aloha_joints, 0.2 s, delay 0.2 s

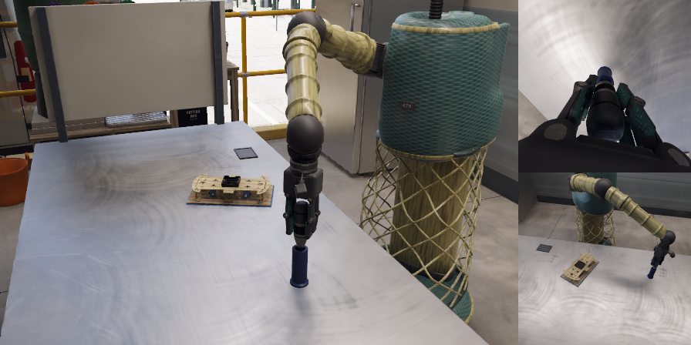R joints 111 -3 41 56 -42 -66 24, 938 87 162, 1 0 -100, 25 -97 1, 35. Torso joints 613. Base. Camera 1798 690 750, -70 -60 -39, -65 76 -1
[1.931, -0.045, 0.721, 0.974, -0.730, -1.159, 0.418, 0.31, 0.613, 0.000, 0.000, 0.000]

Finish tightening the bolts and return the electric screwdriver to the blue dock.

[1.923, -0.047, 0.713, 0.980, -0.731, -1.143, 0.420, 0.22, 0.613, 0.000, 0.000, 0.000]
